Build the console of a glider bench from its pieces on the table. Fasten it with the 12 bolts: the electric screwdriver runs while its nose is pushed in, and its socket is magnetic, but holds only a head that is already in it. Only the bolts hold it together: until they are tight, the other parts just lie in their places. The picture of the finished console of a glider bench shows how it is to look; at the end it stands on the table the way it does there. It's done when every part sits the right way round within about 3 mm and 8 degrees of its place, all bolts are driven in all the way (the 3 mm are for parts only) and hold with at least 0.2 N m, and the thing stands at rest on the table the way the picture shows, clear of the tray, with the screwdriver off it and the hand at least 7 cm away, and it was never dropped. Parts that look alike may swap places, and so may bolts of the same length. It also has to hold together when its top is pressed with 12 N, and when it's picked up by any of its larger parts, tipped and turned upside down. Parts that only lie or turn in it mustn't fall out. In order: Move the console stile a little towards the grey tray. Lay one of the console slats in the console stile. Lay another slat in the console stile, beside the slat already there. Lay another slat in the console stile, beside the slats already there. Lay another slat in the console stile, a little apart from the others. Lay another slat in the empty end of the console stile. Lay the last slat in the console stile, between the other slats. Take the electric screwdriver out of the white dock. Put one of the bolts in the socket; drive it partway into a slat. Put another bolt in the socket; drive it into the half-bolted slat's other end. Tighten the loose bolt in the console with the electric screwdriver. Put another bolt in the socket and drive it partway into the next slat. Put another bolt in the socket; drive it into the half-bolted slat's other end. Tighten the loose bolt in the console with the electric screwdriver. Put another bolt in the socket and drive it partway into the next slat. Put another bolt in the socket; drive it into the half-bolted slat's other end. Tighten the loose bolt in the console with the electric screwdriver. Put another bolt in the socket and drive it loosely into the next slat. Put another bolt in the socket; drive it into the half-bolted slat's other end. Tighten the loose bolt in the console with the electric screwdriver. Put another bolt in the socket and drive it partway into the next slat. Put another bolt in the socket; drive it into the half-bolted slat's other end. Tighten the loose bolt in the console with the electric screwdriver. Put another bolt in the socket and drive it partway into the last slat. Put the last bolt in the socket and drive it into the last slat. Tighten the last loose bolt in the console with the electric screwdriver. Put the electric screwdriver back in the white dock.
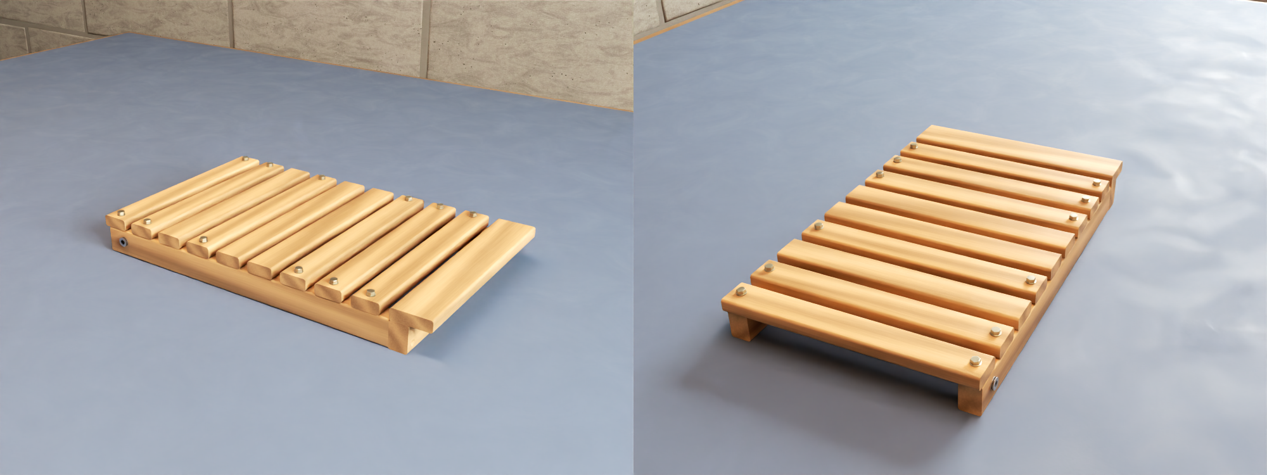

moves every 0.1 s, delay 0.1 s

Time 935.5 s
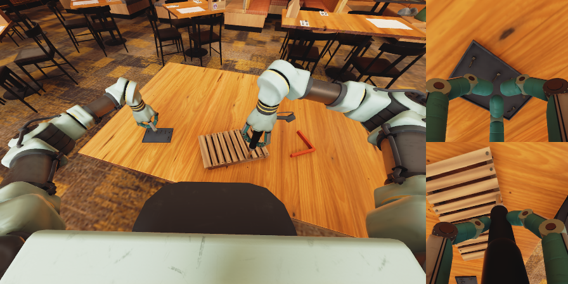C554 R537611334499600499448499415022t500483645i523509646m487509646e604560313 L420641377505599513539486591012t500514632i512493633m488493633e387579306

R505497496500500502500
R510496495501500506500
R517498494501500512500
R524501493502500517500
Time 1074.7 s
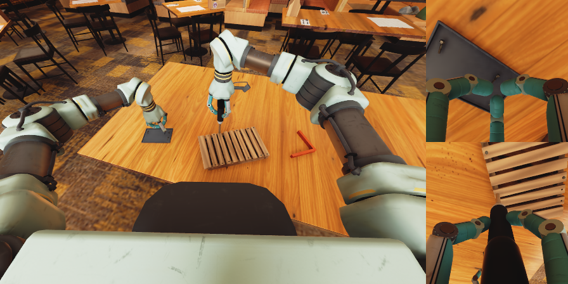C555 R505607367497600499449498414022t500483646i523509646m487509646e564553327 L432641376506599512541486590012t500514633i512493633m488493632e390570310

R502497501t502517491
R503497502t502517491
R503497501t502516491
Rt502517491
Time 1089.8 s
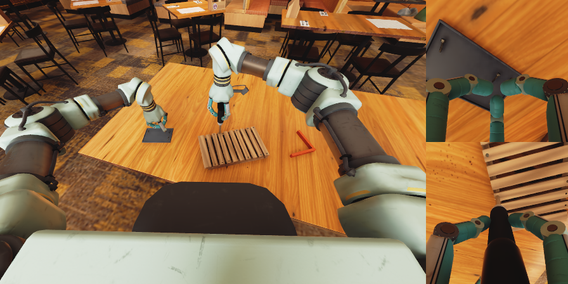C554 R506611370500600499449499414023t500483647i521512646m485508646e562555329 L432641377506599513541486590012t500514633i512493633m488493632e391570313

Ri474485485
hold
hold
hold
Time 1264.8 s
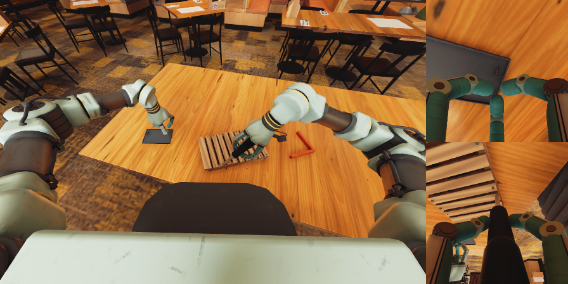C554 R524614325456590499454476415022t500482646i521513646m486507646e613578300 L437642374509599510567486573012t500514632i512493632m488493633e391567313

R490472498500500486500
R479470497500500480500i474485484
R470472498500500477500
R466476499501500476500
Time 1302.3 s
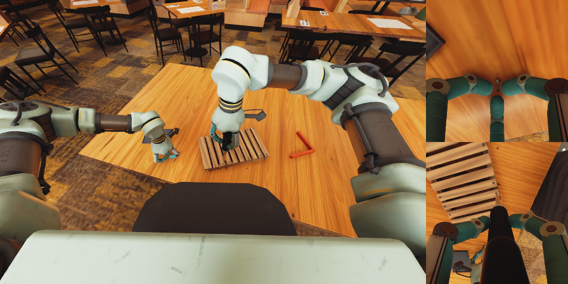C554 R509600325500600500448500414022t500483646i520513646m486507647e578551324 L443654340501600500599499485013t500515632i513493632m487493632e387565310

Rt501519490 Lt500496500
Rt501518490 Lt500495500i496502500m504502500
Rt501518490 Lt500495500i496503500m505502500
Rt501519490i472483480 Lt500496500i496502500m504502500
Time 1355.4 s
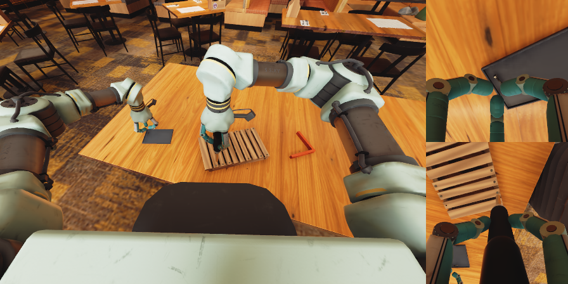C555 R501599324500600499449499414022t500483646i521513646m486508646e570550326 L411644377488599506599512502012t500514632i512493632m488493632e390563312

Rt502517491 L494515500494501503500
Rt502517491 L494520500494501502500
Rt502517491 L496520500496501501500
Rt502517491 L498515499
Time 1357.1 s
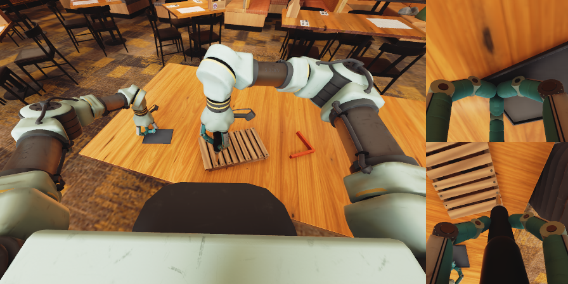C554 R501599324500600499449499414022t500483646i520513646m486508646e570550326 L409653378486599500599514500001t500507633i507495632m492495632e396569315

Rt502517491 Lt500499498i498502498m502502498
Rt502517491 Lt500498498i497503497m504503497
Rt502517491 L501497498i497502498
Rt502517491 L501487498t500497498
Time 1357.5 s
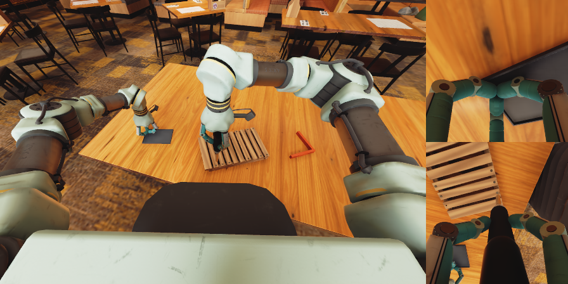C554 R501599324500600499449499414022t500483646i520513646m486508646e570550326 L409653378486599500599514500001t500508632i507496631m492495631e396569315

Rt502517491 L500479498t500496498i496502497m504504497
Rt502517491 L500474499t500496497i495503497m505504496
Rt502517491 L500478498t500495497i494503496m506504495
Rt502517491 L500485499
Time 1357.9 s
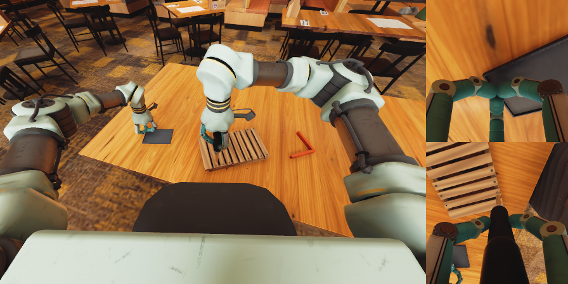C555 R501599324500600499449499414022t500483646i520513646m486508646e570550326 L409648377486599500599514499001t500508632i507496631m492495632e394565314

Rt502517491
Rt502517491
Rt502517491
Rt502517491
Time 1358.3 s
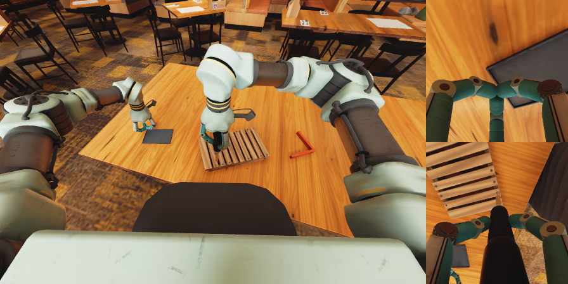C555 R501599324500600499449499414022t500483646i520513646m486508646e570550326 L409646377486599500599514499001t500508632i507496631m492495632e394564314

Rt502517491
Rt502517491
Rt502517491 L501498498
Rt502517491 Lm506505495
Rt502517491 Li495502497
Rt502517491
Rt502517491
Rt502517491
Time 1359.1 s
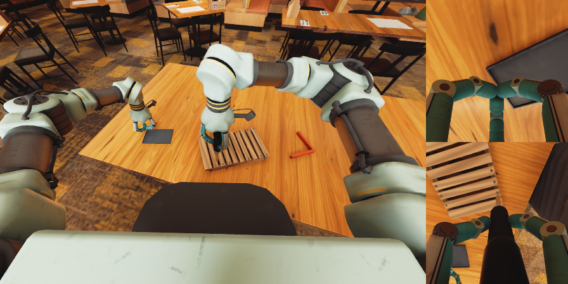C555 R501599324500600499449499414022t500483646i520513646m486508646e570550326 L409646377486599500599514499001t500508632i507495631m492495632e393564314

Rt502517491
Rt502517491
Rt502517491m523493486
Rt502517491 L505498495m506505494
Rt502517491 L514498486500498499500
Rt502517491 L525499476500497498500
Rt502517491 L537499466500496496500
Rt502517491 L543500460500495496500
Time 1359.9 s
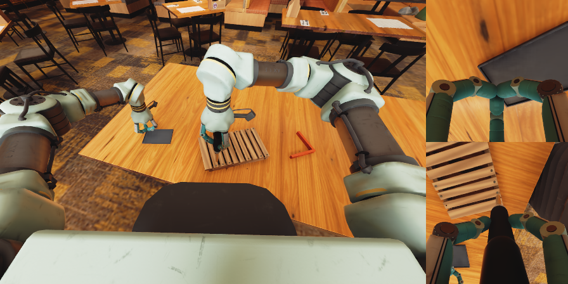C555 R501599324500600499449499414022t500483646i520513646m486508646e570550326 L415646371488599500599512502001t500508632i507495631m492495632e391564312

Rt502517491 L545501458500495495500
Rt502517491 L544502457500494495500
Rt502517491 L544503456500494495500
Rt502517491 L544504456500494495500
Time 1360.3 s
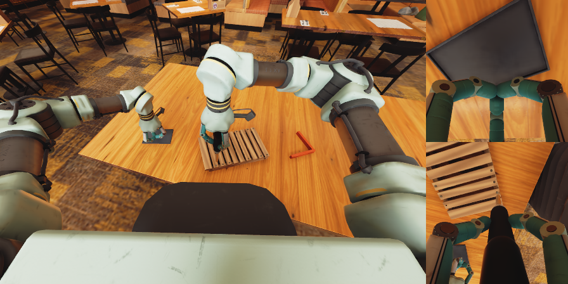C555 R501599324500600499449499414022t500483646i520513646m486508646e570550326 L430647358494600500599506508001t500508632i507495631m492495632e387565309

Rt502517491 L543503457500495495500m507505494
Rt502517491 L539505462500495495500
Rt502517491 L532510470
Rt502517491 L522514480500498498500
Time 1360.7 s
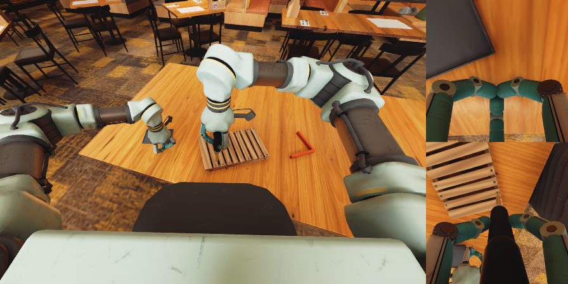C555 R501599324500600499449499414022t500483646i520513646m486508646e570550326 L442649346498600500599502514001t500508632i507495631m492495632e387569309

Rt502517491 L512515489500499499500
Rt502517491 L505512495t500497498i497501499m504503497
Rt502517491 L502507498t500499500i499500500m501500500
Rt502517491 Lt500501500i501499500m499499500
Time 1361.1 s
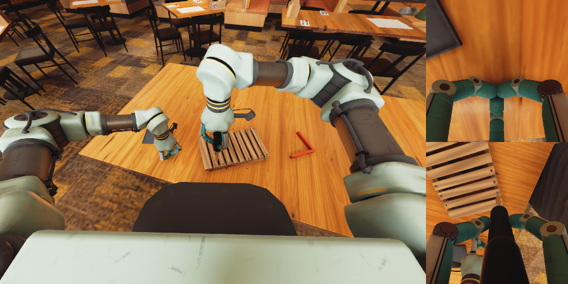C555 R501599324500600499449499414022t500483646i520513646m486508646e570550326 L446654342500600500599500515001t500508632i507495632m492495632e389573309

Rt502517491 Lt500503500i503499500m497499500
Rt502517491 Lt500505500i504498500m496498500
Rt502517491 Lt500506500i505498500m495498500
Rt502517491 Li503498501m498499500
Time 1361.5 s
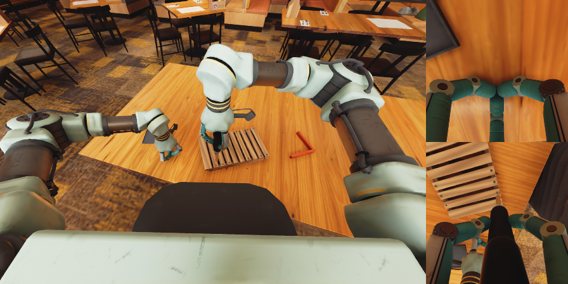C555 R501599324500600499449499414022t500483646i520513646m486508646e570550326 L446654342500600500599500515009t500512632i510494631m488493632e389573309

Rt502517491 Li502499501m499499500
Rt502517491 Lt500501500
Rt502517491
Rt502517491 L501495498500498500500
Rt502517491 L501486498500496500500
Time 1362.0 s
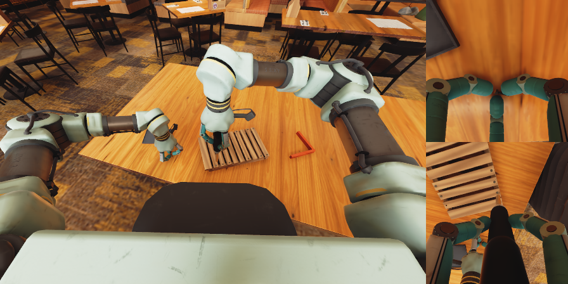C555 R501599324500600499449499414022t500483646i520513646m486508646e570550326 L446654342500600500599500515013t500515632i512493632m487492632e389573309

Rt502517491 L502480497500486500500
Rt502517491 L503481496500470500500
Rt502517491 L505486494500456500500i501500500
Rt502517491 L505489493500447500500
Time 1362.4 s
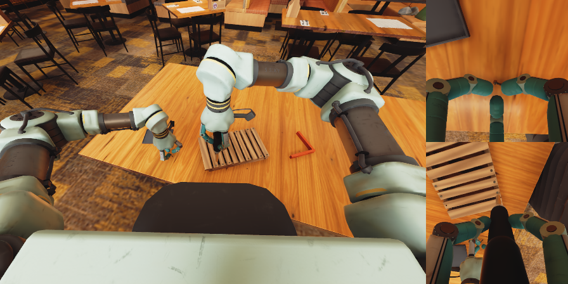C555 R501599324500600499449499414022t500483646i520513646m486508646e570550326 L447649341500600500591500542013t500515632i512493632m487492632e388572308

Rt502516491 L505490493500444500500
Rt502516491 L505491493500443500500
Rt502517491 L504493494500451501500
Rt502517491 L503495495500468501500
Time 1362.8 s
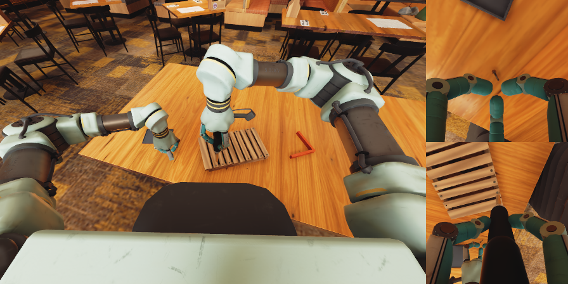C555 R501599324500600499449499414022t500483646i520513646m486508646e570550326 L448646339500600500548500588014t500515632i513493632m487492632e387575307

Rt502517491
Rt502517491
Rt502517491 L501499499500499500500
Rt502517491
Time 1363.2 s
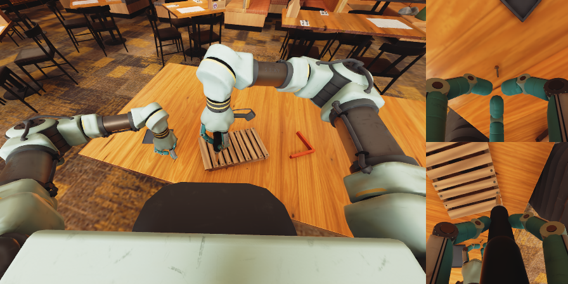C555 R501599324500600499449499414022t500483646i520513646m486508646e570550326 L448646339500600500536500593014t500515632i513493632m487492632e387576307

Rt502517491
Rt502517491
Rt502517491
Rt502517491
Rt502517491
Rt502517491
Rt502517491
Rt502516491
Rt502516491
Rt502517491
Rt502517492
Rt502517492 L501499499
Rt502517491 L501507498500495500500
Rt502517491 L502518498501489500500
Rt502517491 L502523498501489500500
Rt502517491 L501520499
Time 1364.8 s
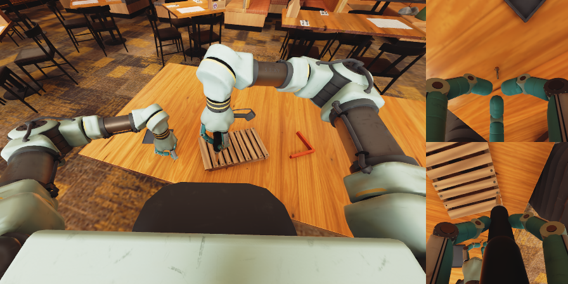C554 R501599324500600499449499414022t500483646i520513646m486508646e570550326 L449650339500600500528500596014t500515632i513493632m487492632e388580306

Rt502517491 L501514500
Rt502517491 L501510500
Rt502517491 L501506500
Rt502517491
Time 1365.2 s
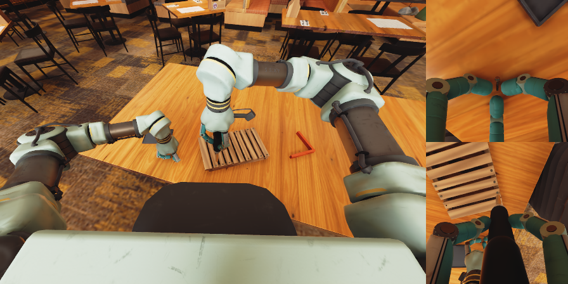C555 R501599324500600499449499414022t500483646i520513646m486508646e570550326 L449654339500600500526500597013t500514632i513493632m488492632e389582305

Rt502517491 Li500500501
Rt502517491 Lt500501501m499501501
Rt502517491 Lt500496501i496502501m503503501
Rt502517491
Rt502517491 Lt500496500m504503500
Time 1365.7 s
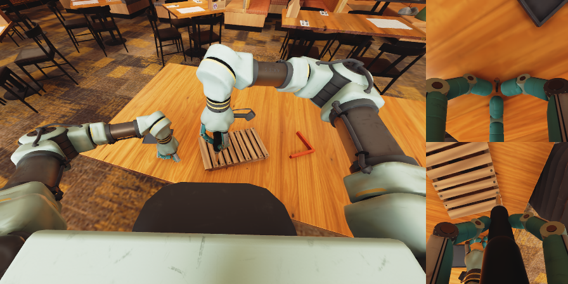C554 R501599324500600499449499414022t500483646i520513646m486508646e570550326 L449654340500600501526499597009t500512632i511493632m489493632e389582306

Rt502517491m523492486 Lt500496500i496503500m504503500
Rt502517491 Lt500496500i496503500m504502500
Rt502517491 Lt500496500m504502500
Rt502517491 Lt500496501i496502501m504502501
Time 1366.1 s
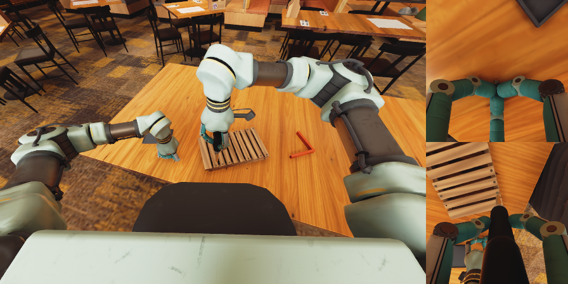C554 R501599324500600499449499414022t500483646i520513646m486508646e570550326 L449654340500600501526499597001t500508632i507495632m493496632e389582306

Rt502517491 Lt500500499i499501500m501501500
Rt502517491 L500503498t500498498i497502497m503502497
Rt502517491 Li496503496m504503496
Rt502517491 L500499498t500497498
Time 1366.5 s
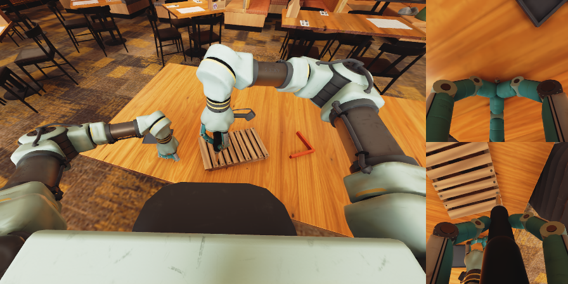C554 R501599324500600499449499414022t500483646i520513646m486508646e570550326 L449655340500600501526499597000t500508632i507496632m493496632e389582306

Rt502517491 L499489498
Rt502517491 L499480498
Rt502517491 L501472498
Rt502517491 L502473498
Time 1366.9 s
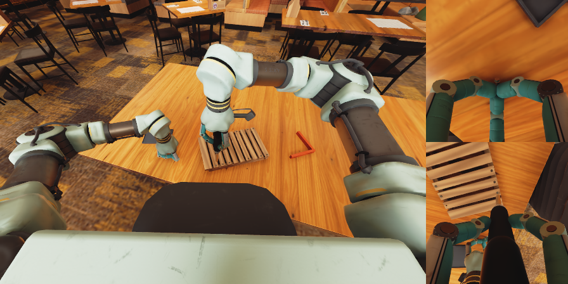C555 R501599324500600499449499414022t500483646i520513646m486508646e570550326 L448651339500600500526500597000t500508632i507496632m493496632e388579305

Rt502517491
Rt502517491 L501491499
Rt502517491
Rt502517491
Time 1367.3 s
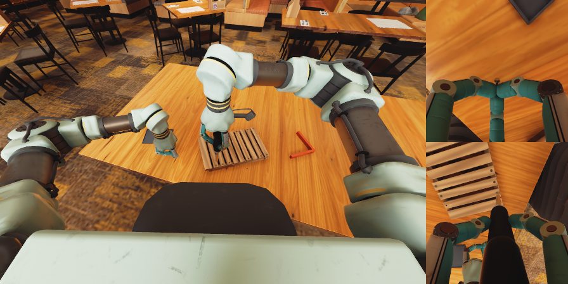C554 R501599324500600499449499414022t500483646i520513646m486508646e570550326 L449646339500600500526500597000t500508632i507496632m493496632e387577306

Rt502517491 L501498499
Rt502517491 L501498499
Rt502517491
Rt502517491
Rt502517491
Rt502517491
Rt502517491
Rt502517491
Rt502517491
Rt502517491
Rt502517491
Rt502517491
Rt502517491
Rt502517491
Rt502517491
Rt502517491
Rt502517491
Rt502517491
Rt502517491
Rt502517491
Rt502517491
R501493499t502517491 L501493499
R500480499t502517491 L500480499
R500465499t502517491 L501469499502504500500
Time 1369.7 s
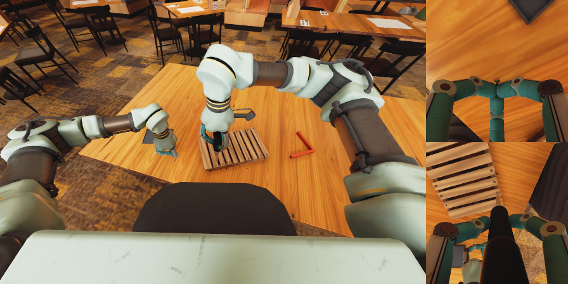C555 R501598324500600499449499414022t500483646i520513646m486508646e570549326 L449644339500600500526500597000t500508632i507496632m493496632e387576306

R500449499t502517491 L503467500507514499500
R497441500500501500500t502517491 L505473499512527499500
R489439506500502500500t502517491i473483481 L507478499518539498500
R479443514500504500500t502517491 L508480500522547498500
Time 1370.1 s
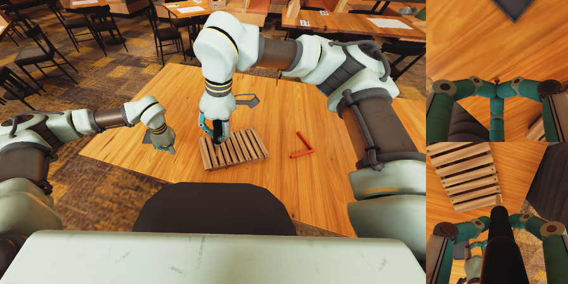C554 R500581325500600499448499415022t500483646i521513646m486508646e568536325 L450635340503599512549488586000t500508632i507496632m493496632e384570306

R468450523500506500500t502517491 L508482500524552497500
R459458529500508500500t502517491 L508483500524553497500
R456465532500509500500t502517491 L508483500524553497500
R456470533501510500500t502517491 L508483500524553497500
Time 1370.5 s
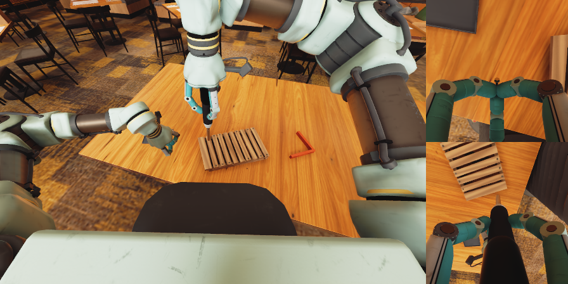C554 R489567332500600499442499418022t500483646i521513646m486508646e554523323 L453630341517594530584470545000t500508632i507496632m493496632e376568298

R458473533502510500500t502517491 L509483500525553497500
R462476531502509500500t502517491 L509483501525553497500
R470480525501507500500t502517491 L508483502525552496500
R479486518t502517491 L508482502524545492500
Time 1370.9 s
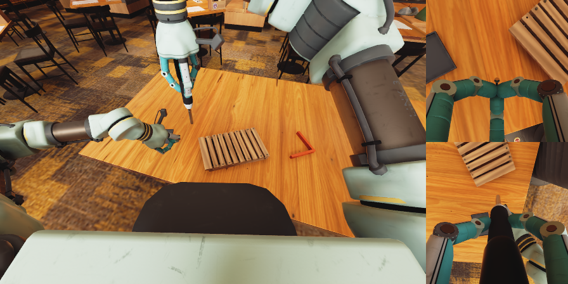C554 R474558345501600499433500426022t500483646i521513646m486508646e537516319 L457624341545582536589464472000t500508632i507496632m493496632e369566289

R490491509501502500500t502517491 L510480503522533483500
Rt502517491 L511478503519521475500
R501497500t502517491 L511478503516514471500e490519474
Rt502517491 L509479504514510472500e494528477
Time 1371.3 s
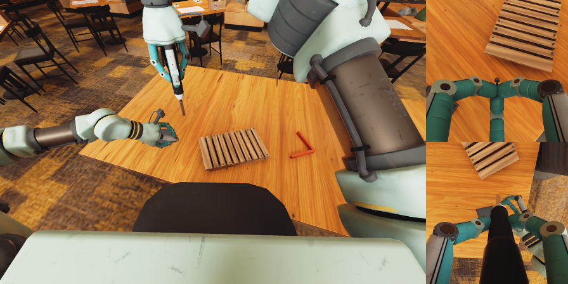C554 R471556347501600499432500427022t500483646i521513646m486508646e533515317 L461617342573560534565457437000t500508632i507496632m493496632e364567280

Rt502517491i472484481 L508481504512508474500e500539480
Rt502517491 L509482504512507475500
Rt502517491 L515482504512508473500
R502499498t502517491 L520482506513509472500
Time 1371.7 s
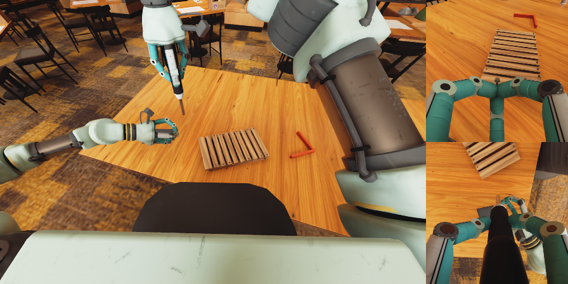C554 R471557347501600500432500427022t500483646i520513646m486508646e533515318 L464611344589531533545450426000t500508632i507496632m493496632e364580274

R502505499t502517491 L525486508511507477500
R502513500t502517491 L528491508
R502518500t502517491e502519508 L522496506
R502519499t502517491 L514498503
